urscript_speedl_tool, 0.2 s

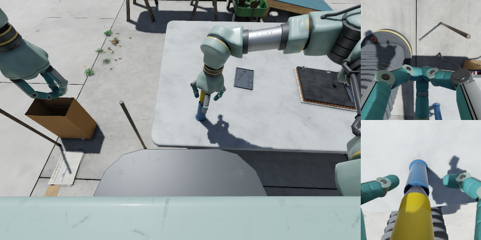R 100 490 386, 0 100 0, 76 0 -65, 69, tips 0 -42 144, 37 21 144, -37 21 144. L -344 338 292, 0 100 0, -49 0 87, 0, tips 0 6 143, 3 -1 141, -5 0 141. Base. Head 0 59. Camera 1368, 0 85 52, 100 0 0

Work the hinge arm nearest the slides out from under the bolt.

speedl(in_tool([0.001, -0.007, -0.025, 0.00, 0.00, 0.00]), a=5) # right
rq_move(123) # right
set_thumb([0.000, -0.014, 0.003]) # right
set_index([0.015, 0.008, -0.003]) # right
set_middle([-0.015, 0.010, 0.001]) # right
speedl(in_tool([0.000, 0.000, 0.000, 0.00, 0.00, 0.00]), a=5) # left
rq_move(242) # left
set_thumb([0.000, 0.000, 0.000]) # left
set_index([0.000, 0.000, 0.000]) # left
set_middle([0.000, 0.000, 0.000]) # left
set_base([0.000, 0.000, 0.00])
set_head([0.00, 0.00])
